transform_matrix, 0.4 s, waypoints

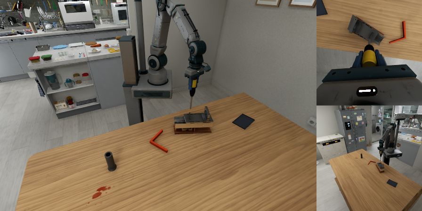R 284 -295 326, 0 0 -100, -76 -65 0, 34. Base. Camera 133 -1153 811, -5 81 -59, 100 5 -2
matrix: 0.654 -0.757 0.004 0.284 -0.757 -0.654 0.002 -0.295 0.001 -0.004 -1.000 0.326; gripper: 0.034
base: 0.000 0.000 0.000

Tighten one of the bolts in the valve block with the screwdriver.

matrix: 0.653 -0.757 0.004 0.283 -0.757 -0.653 0.002 -0.295 0.002 -0.004 -1.000 0.322; gripper: 0.024
